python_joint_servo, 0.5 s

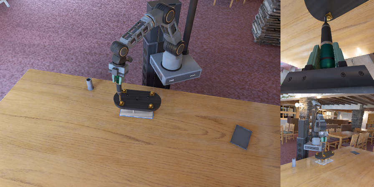R joints 65 21 89 5 59 156, 285 -459 298, 15 -14 -98, 70 72 0, 30. Torso joints 480. Base. Camera 1112 -624 1088, -64 23 -73, 33 94 1
arm.servo_j([1.142, 0.366, 1.556, 0.089, 1.028, 2.731])
arm.gripper.move(0.030)
torso.move(0.480)
base.move(0.000, 0.000, 0.000)

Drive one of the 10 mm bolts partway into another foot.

arm.servo_j([1.143, 0.371, 1.565, 0.091, 1.014, 2.728])
arm.gripper.move(0.000)
